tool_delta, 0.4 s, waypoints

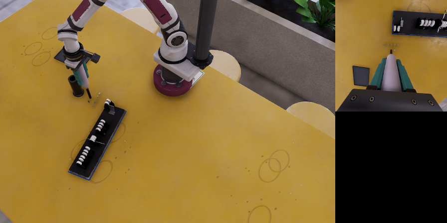R -321 973 737, -2 100 1, -40 0 -92, 29. Camera 1875, 0 85 52, 100 0 0

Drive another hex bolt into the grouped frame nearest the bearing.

R519580434500501499471
